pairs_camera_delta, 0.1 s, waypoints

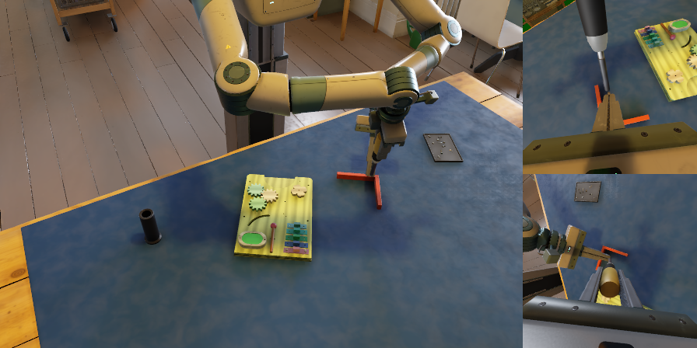R 313 -68 1124, 9 43 90, 6 90 -44, 34. L 330 -5 1292, -12 98 15, -98 -14 15, 2. Base. Camera 1736, 0 -72 -69

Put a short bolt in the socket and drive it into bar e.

R: position x=+0 y=-2 z=+0 rotation rx=+0.1 ry=+0.1 rz=-0.3 grip=-34 | L: position x=+0 y=+0 z=-2 rotation rx=+0.3 ry=+0.0 rz=-0.3 grip=-2 | base forward=+0 left=+0 turn_left=-0.1
